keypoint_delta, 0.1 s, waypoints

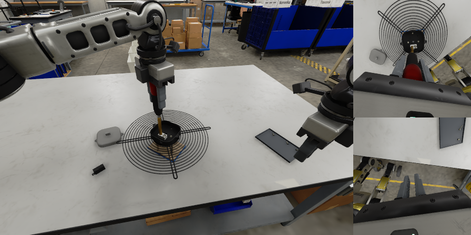R 301 299 223, 0 100 -1, 87 0 50, 14. L -57 254 380, 1 100 1, 63 0 -78, 35. Base. Head 0 40. Camera 1242, 0 64 77, 100 0 0

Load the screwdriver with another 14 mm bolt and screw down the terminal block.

R500500500 L500498500494500508506500492 B500500500 E495500
